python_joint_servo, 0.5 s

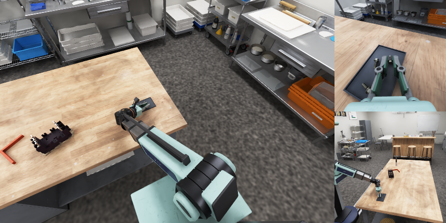R joints -16 62 90 90 -72 -71 -68, 687 -29 23, 41 -82 -41, -90 -44 0, 13. Torso joints 680. Base. Camera 20 138 899, 52 -25 -82, -44 -90 0
arm.servo_j([-0.285, 1.090, 0.090, 0.090, -1.261, -1.236, -1.181])
arm.gripper.move(0.013)
torso.move(0.680)
base.move(0.000, 0.000, 0.000)

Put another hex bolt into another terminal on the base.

arm.servo_j([-0.282, 1.090, 0.090, 0.091, -1.262, -1.233, -1.183])
arm.gripper.move(0.000)
